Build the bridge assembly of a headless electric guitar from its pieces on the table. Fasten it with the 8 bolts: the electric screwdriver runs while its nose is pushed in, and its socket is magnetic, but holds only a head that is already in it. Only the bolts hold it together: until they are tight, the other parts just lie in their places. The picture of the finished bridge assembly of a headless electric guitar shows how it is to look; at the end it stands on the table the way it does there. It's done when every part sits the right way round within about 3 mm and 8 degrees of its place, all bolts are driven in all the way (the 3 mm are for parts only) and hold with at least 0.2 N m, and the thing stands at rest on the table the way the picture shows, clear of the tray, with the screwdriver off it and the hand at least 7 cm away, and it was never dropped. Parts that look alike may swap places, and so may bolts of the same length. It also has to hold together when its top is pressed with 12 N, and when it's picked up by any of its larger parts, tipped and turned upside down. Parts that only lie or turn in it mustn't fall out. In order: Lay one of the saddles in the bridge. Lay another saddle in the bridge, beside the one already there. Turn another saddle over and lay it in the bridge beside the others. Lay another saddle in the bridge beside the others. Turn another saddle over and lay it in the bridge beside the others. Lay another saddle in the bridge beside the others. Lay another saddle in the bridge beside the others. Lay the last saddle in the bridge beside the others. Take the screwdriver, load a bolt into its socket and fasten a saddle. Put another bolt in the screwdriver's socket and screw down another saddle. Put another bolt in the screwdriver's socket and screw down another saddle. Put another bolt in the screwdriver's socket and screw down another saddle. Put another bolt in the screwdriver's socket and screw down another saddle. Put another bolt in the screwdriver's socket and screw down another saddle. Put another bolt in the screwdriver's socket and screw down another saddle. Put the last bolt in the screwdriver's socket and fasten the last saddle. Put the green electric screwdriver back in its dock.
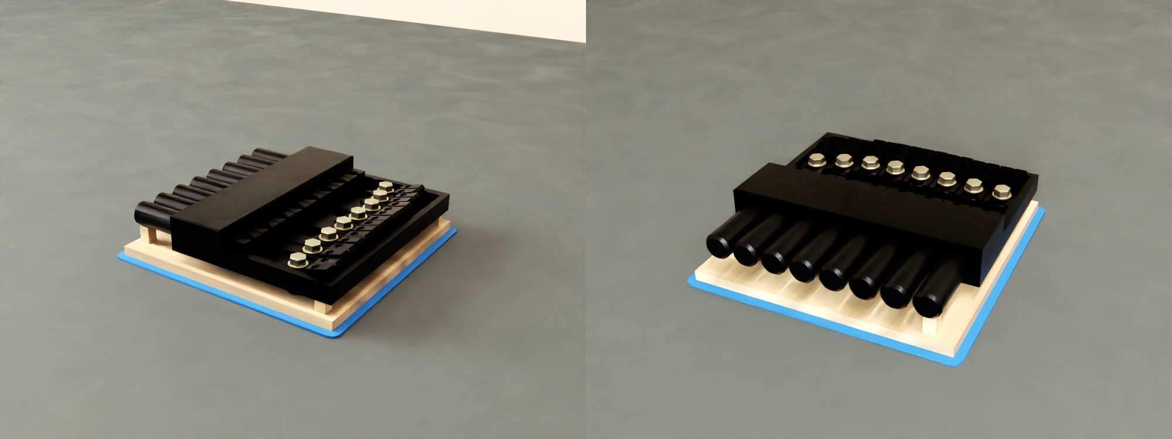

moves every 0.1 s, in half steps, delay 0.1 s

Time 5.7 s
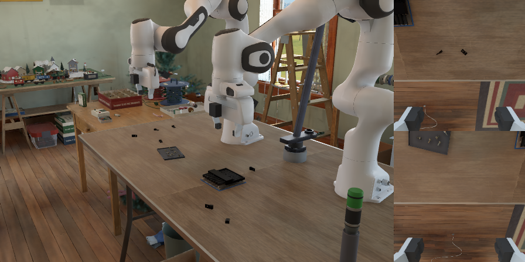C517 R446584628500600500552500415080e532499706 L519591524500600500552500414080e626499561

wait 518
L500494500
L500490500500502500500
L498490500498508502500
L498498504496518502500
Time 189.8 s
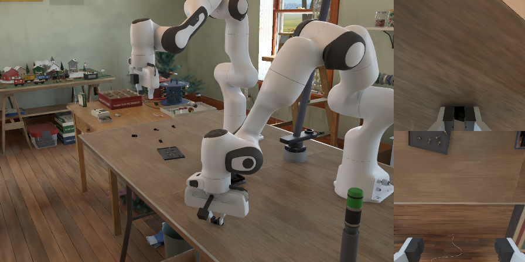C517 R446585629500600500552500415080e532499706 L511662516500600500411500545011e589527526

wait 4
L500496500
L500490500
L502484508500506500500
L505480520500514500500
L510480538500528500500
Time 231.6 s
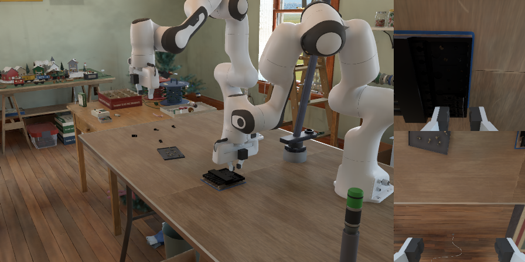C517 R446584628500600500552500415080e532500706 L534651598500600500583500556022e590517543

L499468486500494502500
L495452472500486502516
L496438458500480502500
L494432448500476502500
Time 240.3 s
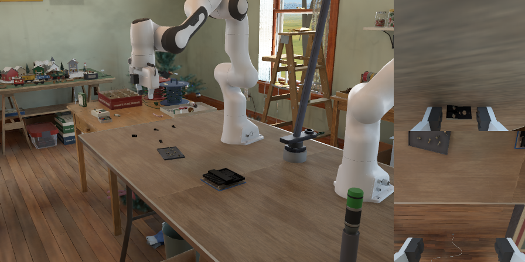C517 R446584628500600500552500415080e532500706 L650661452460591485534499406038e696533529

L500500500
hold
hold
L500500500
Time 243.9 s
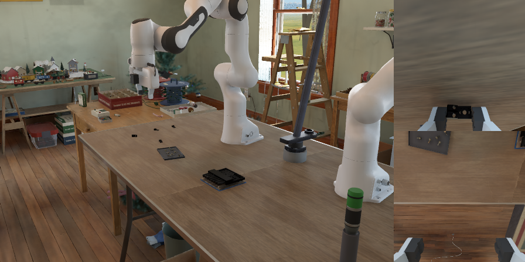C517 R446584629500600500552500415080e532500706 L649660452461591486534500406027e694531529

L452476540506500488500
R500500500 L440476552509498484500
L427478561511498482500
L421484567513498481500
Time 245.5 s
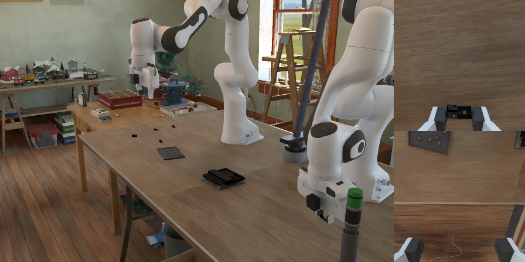C517 R446584628500600500552500415080e532499706 L588652505514598513544505410027e629504535

L419498569511498480500
L419498567511498478500
L419498567511498478500
L419502567511498480500
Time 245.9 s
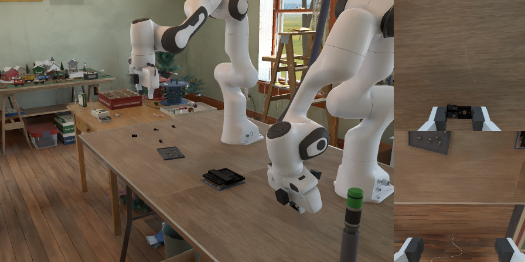C517 R446584628500600500552500415080e532499706 L571652519529594520547504412027e622507531

L419506567511498480500
L417510569511498478500e442554450
L419512569511498478500
L421514569511498478500
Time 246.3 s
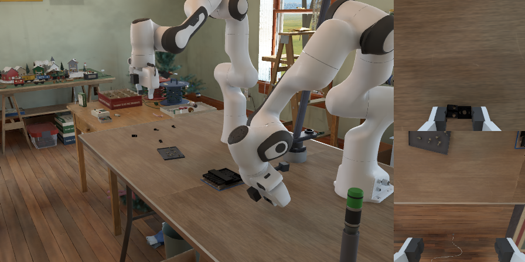C517 R446584628500600500552500415080e532499706 L554653534543586527549503413027e611515522

L423514569511498480500
L425512569509498480500
L433514563507498482500
L444516554507498484500e442560498
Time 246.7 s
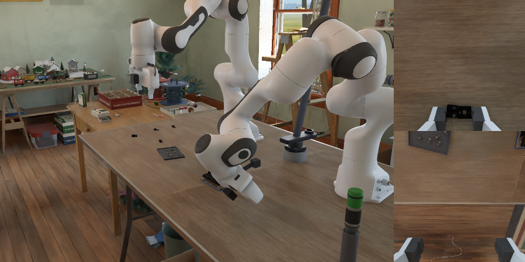C517 R446584628500600500552500415080e532499706 L538656548555577534551501414027e595529517

L460518536504498488500
L471516523504498494500
R500500500 L484512511502500498500
L494510502
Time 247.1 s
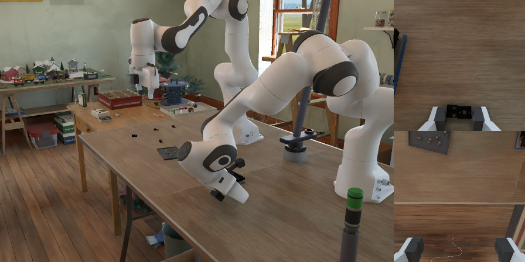C517 R446584629500600500552500415080e532499706 L530659555560571537552500415027e585539518

L498506498
L498504498
hold
L500502500500500500514
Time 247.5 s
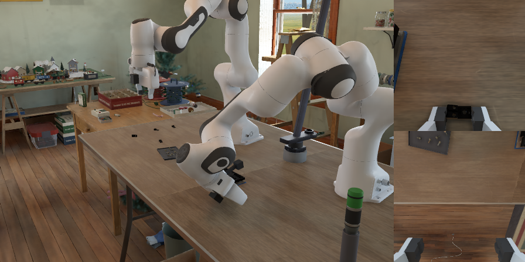C517 R446585628500600500552500415080e532500706 L530660555560571537552500414027e584541518

L500500500500500500511
L500500500
hold
hold
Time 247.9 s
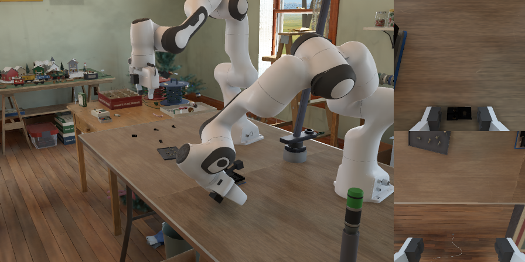C517 R446585628500600500552500415080e532500706 L530660555560571537552500414038e584541518

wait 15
L500496500
L500492500498500502500
L498490500494500508500
L498490500489500516484
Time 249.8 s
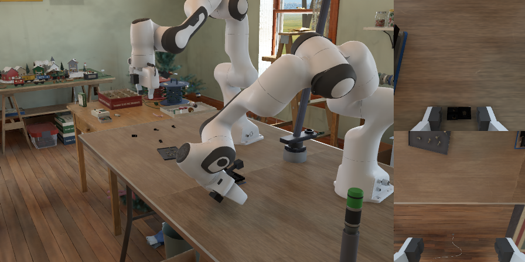C517 R446585628500600500552500415080e532500706 L530660555560572536552500414038e584540518

L496490500483500529500
L494490500476500541500
L492494502470500551500e539432536
L492498502466500555500
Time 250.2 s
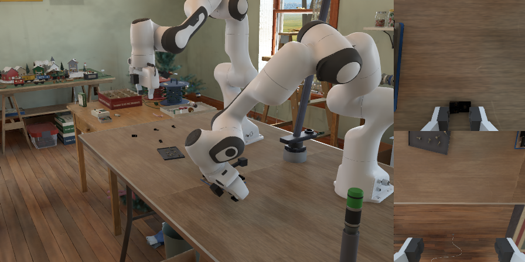C517 R446585628500600500552500415080e532500706 L529658555545585527552500414022e589530522

L494500500468500553500
L494500500472500547500
L496500500481500535500
L496500502487500521500
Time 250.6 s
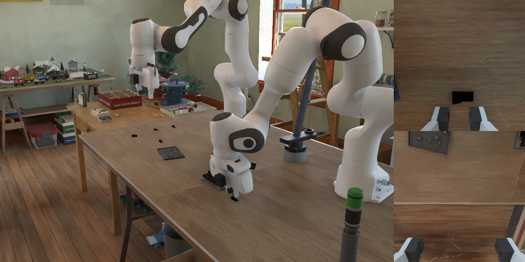C517 R446584628500600500552500415080e532500706 L527658555510599506552499415022e594519532

L498500500494500512500
hold
hold
hold
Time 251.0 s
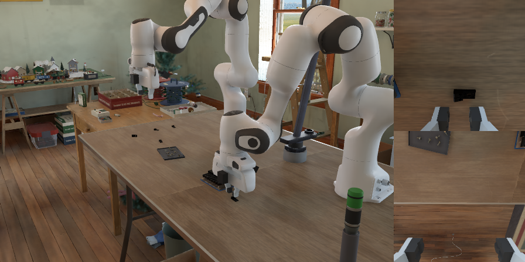C517 R446585628500600500552500415080e532500706 L527657556500600500552500415022e594517537

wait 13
L500504502
L500508504500502500500
L502512504
L500514502500502500500
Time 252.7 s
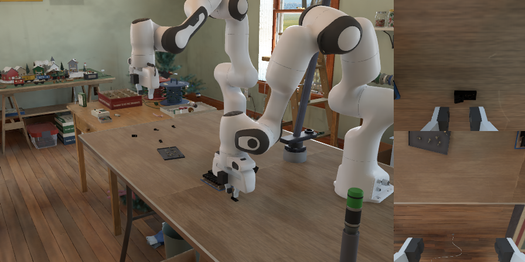C517 R446585628500600500552500415080e532500706 L527658556500600500551500414022e593518537

L500514500
L500512500
L502508500
L502506502
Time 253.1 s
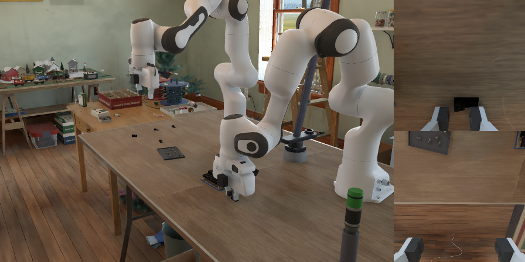C517 R446585628500600500552500415080e532500706 L527661556500600500551500414022e591519536

L500504500
hold
L500500498500500500485
hold
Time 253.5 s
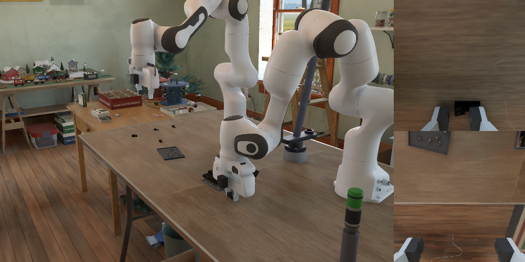C517 R446585628500600500552500415080e532500706 L527662556500600500551500414022e590520536

L500500500
hold
hold
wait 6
Le490488548
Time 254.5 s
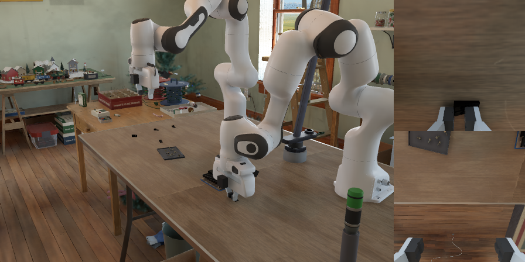C517 R446585628500600500552500415080e532500706 L527662556500600500551500414011e590520536

hold
hold
R500500500 L500500498
hold
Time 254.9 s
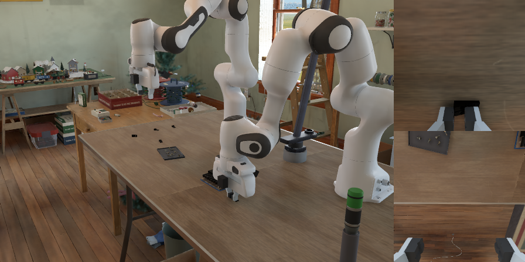C517 R446585628500600500552500415080e532500706 L527662556500600500551500414011e589518542

hold
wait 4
L500496500
L500490500
L500480506500508500500
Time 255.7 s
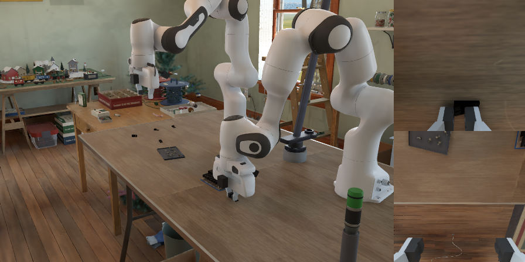C517 R446585629500600500552500415080e532499706 L527662556500600500551500414011e589518542

L501470514500518500500
L505460530500530500500
L508454548500546500500
L507454564500562500500
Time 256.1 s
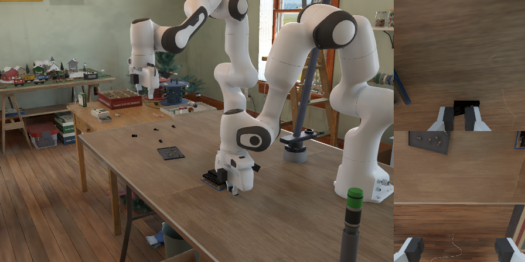C517 R446585628500600500552500415080e532500706 L527656559499600500539500408011e594514544

L507462576500572498500
L507474582500576498500
L509482584502576498500
L511490583502578500500
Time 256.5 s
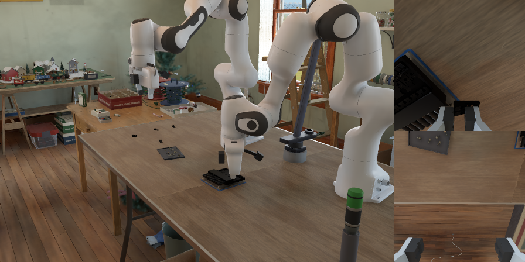C517 R446585628500600500552500415080e532500706 L529648575500600500489500401011e598510548

L509498580502578500500e486510497
L507510576500572500500
L503520570502566500500
L504528558502554500500
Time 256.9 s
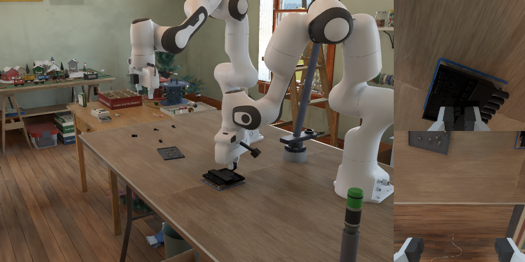C517 R446584628500600500552500415080e532500706 L531647592500600500437500422011e595512549

L504530540502538500500
L505526522500522500500
L502520508
L500510502
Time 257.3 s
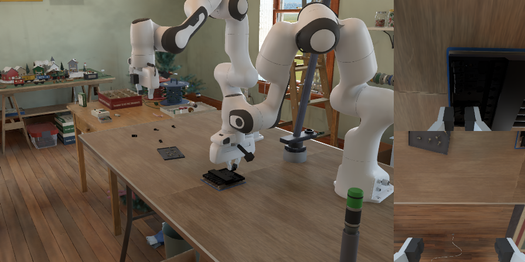C517 R446584628500600500552500415080e532500706 L532653601501600500417501445011e588517549

L498504500
hold
L500500500500502500500
hold
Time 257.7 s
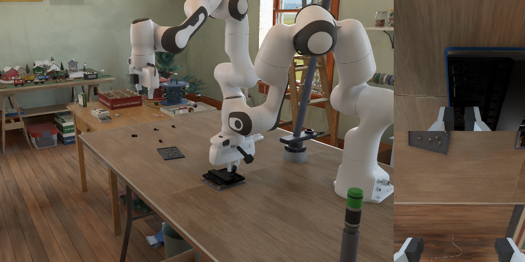C517 R446584629500600500552500415080e532500706 L532654601500600500416500445011e587518549

hold
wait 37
L502502500
L502504498
L502506498502502498500
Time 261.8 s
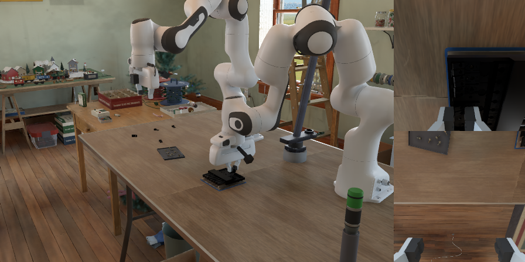C517 R446585628500600500552500415080e532500706 L532655601500600500416500446011e587518549

L500506498
L500506498500502500500
L500506500
L500506500
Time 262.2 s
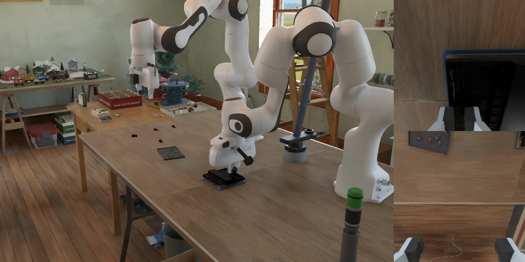C517 R446584628500600500552500415080e532500706 L532656601501600501415501447011e586519548

L500504500500502500500
L500502500
hold
hold
hold
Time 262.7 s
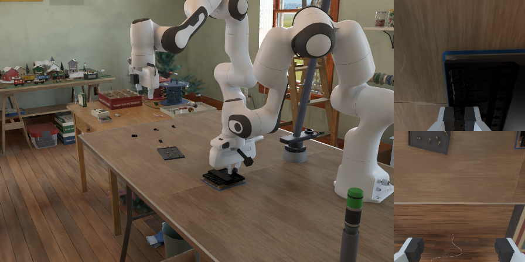C517 R446585628500600500552500415080e532500706 L532657601501600501415501448011e585520548

hold
Le501494516
hold
L500500500500500500514
L500500498500500500508
hold
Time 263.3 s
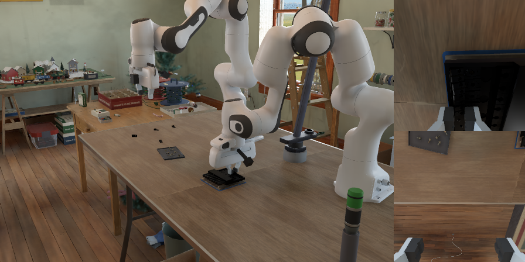C517 R446584628500600500552500415080e532500706 L532657601501600501415501448011e585519550

hold
L500500500500500500503
L500494500
L502486500
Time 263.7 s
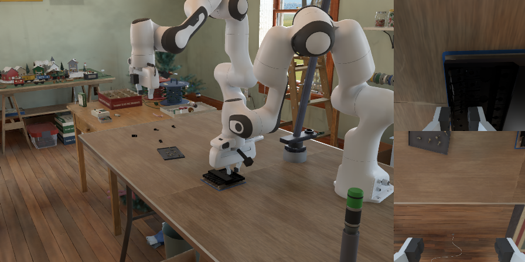C517 R446585628500600500552500415080e532500706 L532657601501600501415501448019e586519550

L502480500
L502478502
L500482504
hold
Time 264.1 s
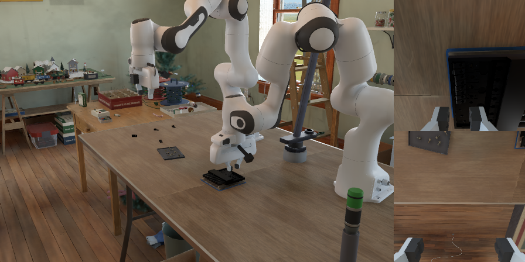C517 R446585629500600500552500415080e532500706 L532652601501600501415501448022e588516550

hold
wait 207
R500496500 L498496498
R502492500 L498490498
R502490508500500498500 L498480490500498500500
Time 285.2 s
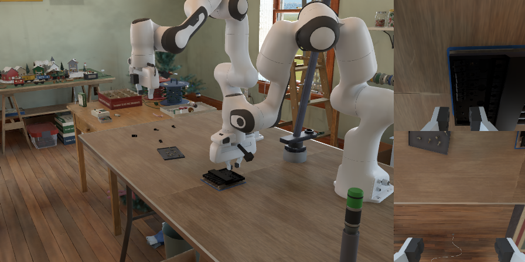C517 R446584628500600500552500415080e532499706 L532652601501600501415501448022e589516550

R503496520502502494460 L501472478500496500500
R502512538504502490460 L502462458500492500500
R504530552505502486460 L500454442500488500500
R503548566507504482466 L501448426500486500500
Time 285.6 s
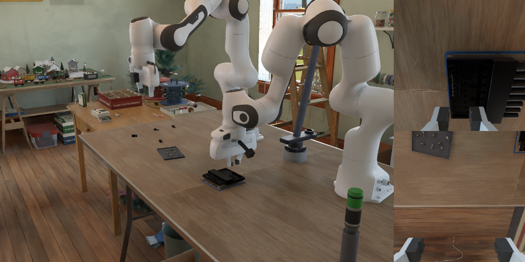C517 R447584632503600502552500414072e532499707 L532646596501600501416501445022e596511550

R503562576509506480500 L503446414500484500500
R503562572509506480500 L505452418500484498500
R504550558507504484500 L507464432498486498500
R504538548506502488500 L506470442498488498500
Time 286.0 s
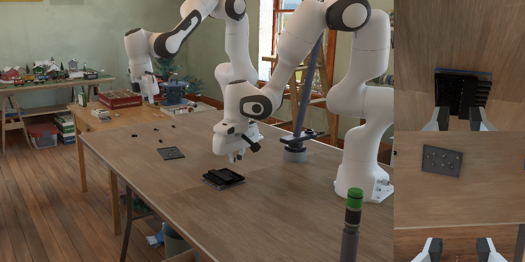C517 R447596647517598506548497413038e530500708 L533635580500600501423501437022e611503553

R504538550506502488500 L506470440498490500500
R503550562509504484500 L505466426498486500500e541492616
R503562576509506480500 L503456416498484500500
R505566584511506478500 L500446406500480500500
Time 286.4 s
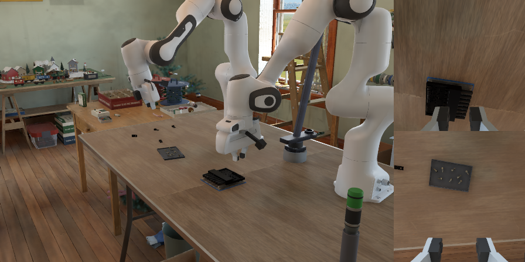C517 R448605659527596511546497411038e527500708 L534629566501600500428501430022e620500572

R506564586511504478500 L502446406500482500500
R507564582511504478500 L502448402498482500500
R507564582511504478500 L498446406498482500500
R507564584511504478500 L498444408498482500500e502502508
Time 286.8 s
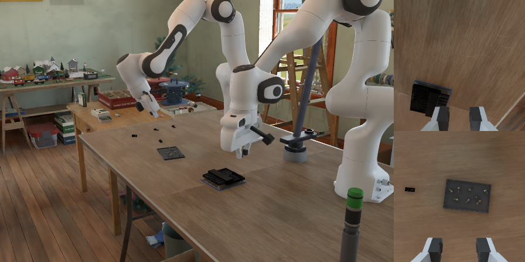C517 R450618676542589516543496410038e518503706 L535618546500600501438501421022e625500580

R504564586511504480500 L500444408498480500500
R501566584513504481500 L502446408498482500500
R501566580513504479500 L506448408500482500500
R503568578513504479500 L508446408500482498500
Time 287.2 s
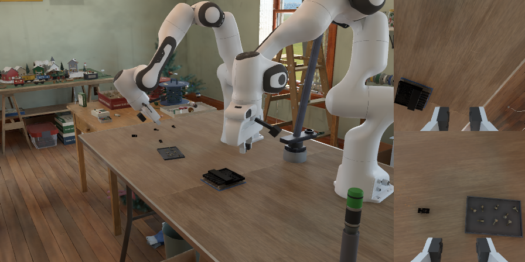C517 R451632694556580521539497408038e507508705 L534606527500600500449500414022e626500580

R503570576511504480500 L506446408498482498500
R505568570511504482500 L504446410498482500500
R506562558509502486500 L503448416500482500500e491498474
R502552542506500490500 L505452426500484500500
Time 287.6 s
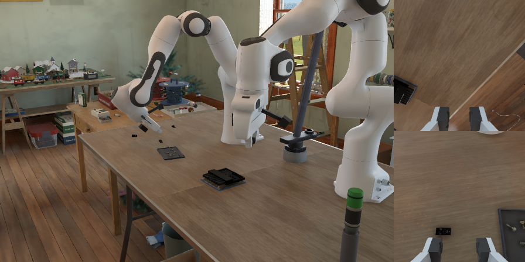C517 R451647710568569525536499407038e492518703 L536595508500600500461500408022e625499574

R501542526504500494500 L505460438500488500500
R500528512 L504474456500492500500
R500516504 L501484474498494500500
R498506500 L498492490
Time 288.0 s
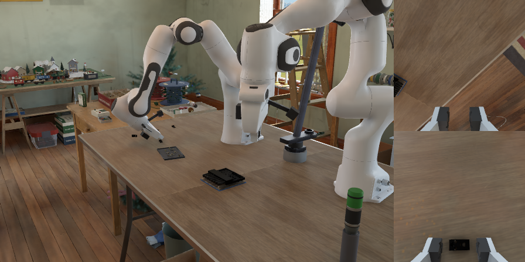C517 R452656717572564527535500406038e485525703 L537586495500600500470500405022e623499569

hold
hold
hold
hold
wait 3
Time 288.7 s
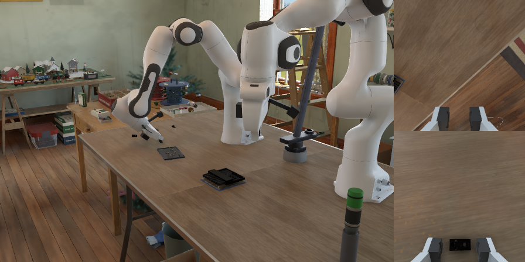C517 R452656717572564527536500407038e485526703 L536585493500600499471499404022e623499569

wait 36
R500504500
R500508500
R500512498
R500516498
R500516500
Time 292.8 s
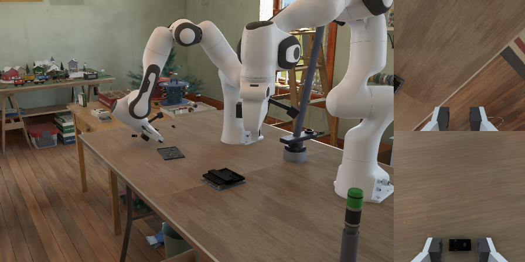C517 R452658717572564527536500407038e484527702 L536585493500600499471499404022e623499569

R500512502
R500506500
R500504500
R500502500
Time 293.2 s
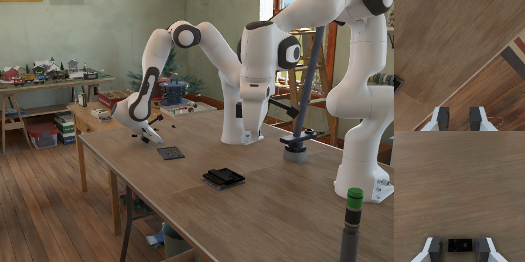C517 R452661717572564527536500407038e483528702 L536585493500600499471499404022e623499569

R500502500500502500482
hold
R500502500500500500500
hold
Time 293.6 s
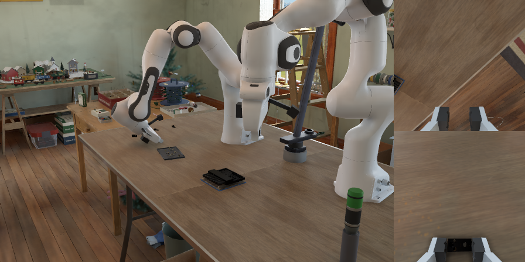C517 R451661717572564527535500406027e483529702 L536585493500600499471499404022e623499569

hold
hold
R502502498500500500490
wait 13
R502500498
R502496498498500500500
R500490492494496500500
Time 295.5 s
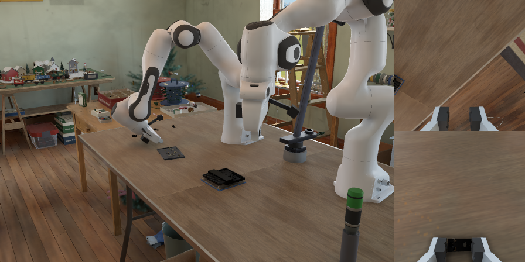C517 R452661717572564527535500406027e483529702 L536585493500600499471499404022e623499569

R499480480484492501500
R500474462472486503500
R498470442458478506500
R501472424446468508500
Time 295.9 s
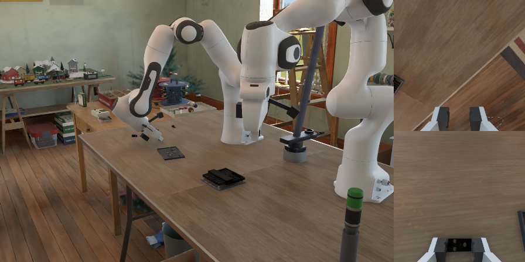C517 R452656711569569522543486411027e486525703 L536585493500600499471499404022e623499569

R500476410438462509500
R500482402433458513500
R498488398433456517500
R498492396435456519500
